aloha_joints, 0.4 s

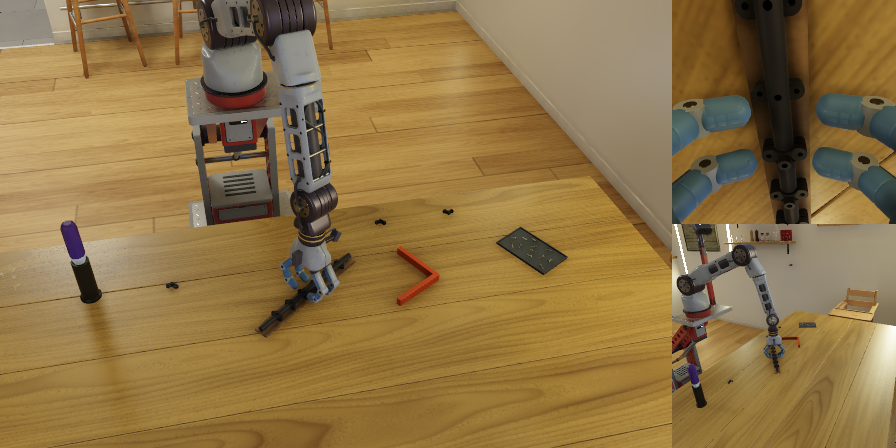R joints -13 62 103 -24 14 1, 740 94 14, 6 -8 -99, 82 58 1, 36, tips 18 -26 131, 18 26 131, -18 25 130, -18 -25 130. Torso joints 531. Base. Camera 1806 -79 1125, -75 17 -64, 21 98 1
[-0.221, 1.076, 1.806, -0.420, 0.238, 0.011, 0.28, 0.018, -0.026, 0.131, 0.018, 0.026, 0.131, -0.018, 0.025, 0.130, -0.018, -0.025, 0.130, 0.531, 0.000, 0.000, 0.000]

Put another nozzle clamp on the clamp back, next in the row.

[-0.221, 1.068, 1.811, -0.414, 0.242, 0.005, 0.30, 0.018, -0.027, 0.131, 0.018, 0.028, 0.131, -0.018, 0.028, 0.131, -0.018, -0.028, 0.130, 0.531, 0.000, 0.000, 0.000]
